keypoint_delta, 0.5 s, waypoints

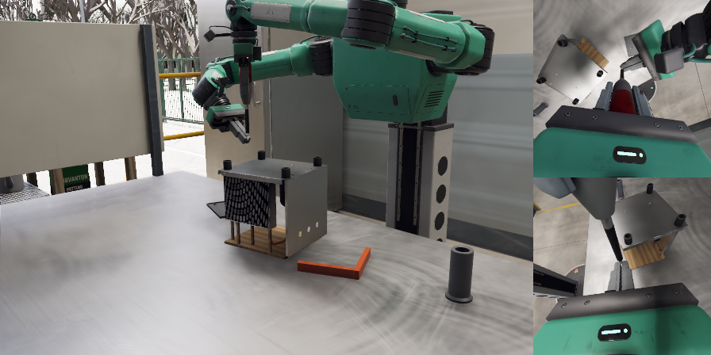R -66 208 1321, 54 58 -61, -75 0 -67, 2. L -58 75 1311, 0 100 0, 4 0 100, 34. Camera 438, -1 24 97, 100 3 0

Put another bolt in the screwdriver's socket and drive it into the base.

R500500500497500497503500503 L500505499488499488515499512
